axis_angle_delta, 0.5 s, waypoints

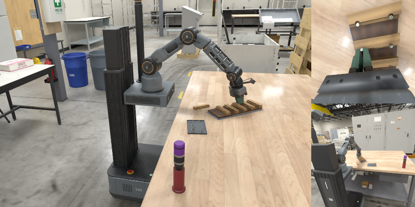R 622 -44 42, 26 20 -94, 59 -81 0, 6. Base. Camera 471 -1516 616, -23 89 -38, 97 24 -3

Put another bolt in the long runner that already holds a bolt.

position: 0.0 -0.1 -0.2; gripper: 0.0
base: 0.0 0.0 0.0
